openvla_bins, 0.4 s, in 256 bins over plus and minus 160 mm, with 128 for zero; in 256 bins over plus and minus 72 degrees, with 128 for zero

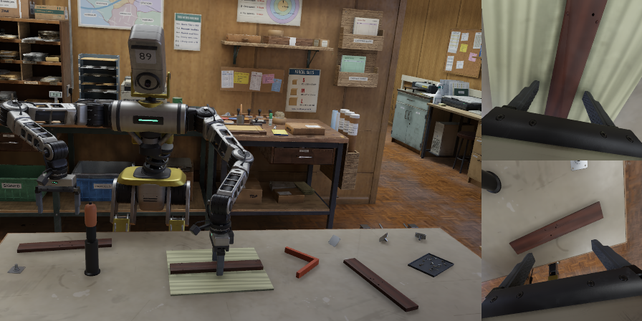R -614 167 1531, -6 96 28, -100 -4 -9, 110. L -75 336 1468, -7 96 28, -20 -28 94, 84. Base. Camera 1515, 6 -96 -28

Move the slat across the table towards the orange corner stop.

128 128 128 128 128 128 255 128 128 128 128 128 128 130 128 128 128
